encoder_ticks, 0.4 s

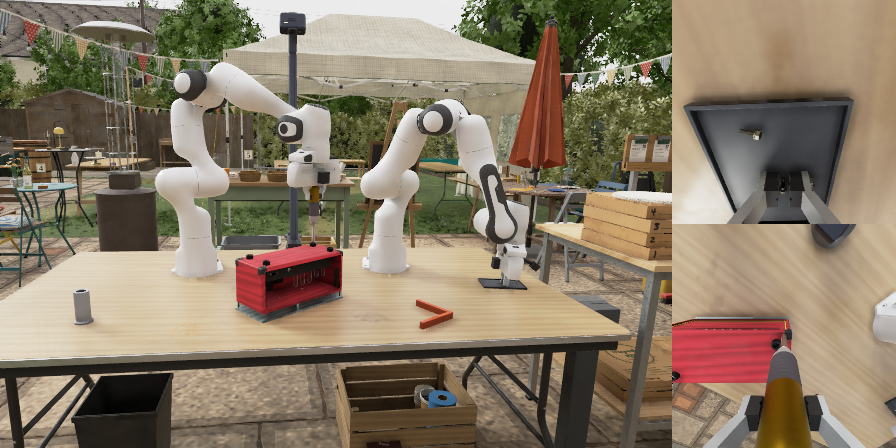R joints 26 -14 34 133 10 61 -162, 282 53 1079, -3 -2 -100, -59 81 0, 34. L joints -29 27 -23 142 38 20 -10, 291 733 776, -1 -6 -100, 97 -23 0, 8. Camera 1767 -81 1281, -97 14 -19, 13 99 2
2346,1890,2430,3562,2159,2741,203,34,1720,2360,1785,3664,2481,2276,1931,8

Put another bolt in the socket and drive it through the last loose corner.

2346,1889,2433,3572,2156,2726,205,24,1718,2362,1787,3663,2483,2275,1929,0
